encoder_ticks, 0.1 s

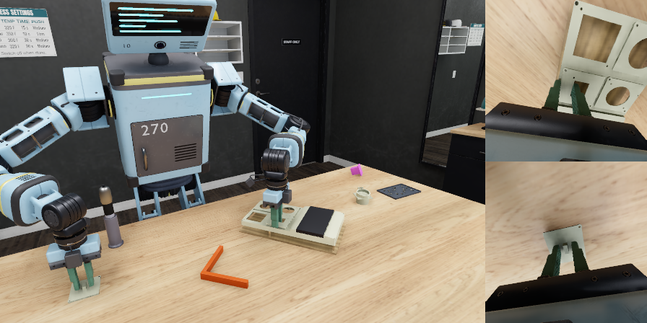R joints 61 60 -68 105 -118 77 49, 410 -338 781, 0 0 -100, 8 100 0, 22. L joints 71 42 -69 98 -118 89 -93, 468 226 818, 0 0 -100, -58 81 0, 22. Torso joints 467. Base. Camera 1159 -225 1294, -85 42 -31, 46 89 -5
2740,2727,1278,3247,709,2926,2601,22,2851,2520,1262,3166,707,3056,994,22,467,0,0,2048

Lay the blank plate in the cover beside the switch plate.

2738,2725,1277,3244,706,2923,2601,22,2849,2520,1261,3164,705,3053,992,10,467,0,0,2048
